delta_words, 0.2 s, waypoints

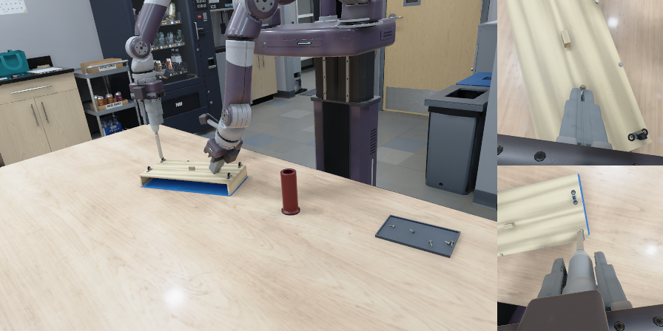R -335 300 1159, 0 100 -2, -92 1 39, 35. L -144 428 1027, -40 81 44, 74 0 67, 2. Base. Camera 487, -4 39 92, 99 10 0

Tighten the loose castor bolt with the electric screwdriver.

R left 2 down 3 away 1 tipleft 1 close 35 L right 1 down 3 away 1 tipaway 0 close 1 B500500500
